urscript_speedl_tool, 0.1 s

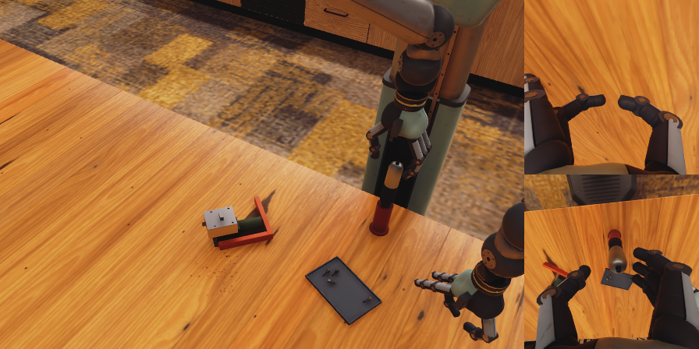R 288 695 785, -2 100 -1, 84 1 -55, 63, tips 0 -41 145, 23 39 147, 0 39 147, -23 39 147. L 395 866 494, -3 100 5, 46 6 -88, 16, tips 0 18 129, 23 -101 131, 0 -16 130, -23 -102 129. Base. Camera 1679, 0 69 73, 100 0 0

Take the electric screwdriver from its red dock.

speedl(in_tool([-0.002, 0.002, 0.114, 0.00, 0.00, 0.00]), a=5) # right
rq_move(132) # right
set_thumb([0.000, 0.000, 0.000]) # right
set_index([0.000, 0.000, 0.000]) # right
set_middle([0.000, 0.000, 0.000]) # right
set_ring([0.000, 0.000, 0.000]) # right
speedl(in_tool([0.000, 0.000, 0.000, 0.00, 0.00, 0.00]), a=5) # left
rq_move(223) # left
set_thumb([0.000, 0.000, 0.000]) # left
set_index([0.000, 0.000, 0.000]) # left
set_middle([0.000, 0.000, 0.000]) # left
set_ring([0.000, 0.000, 0.000]) # left
set_base([0.000, 0.000, 0.00])
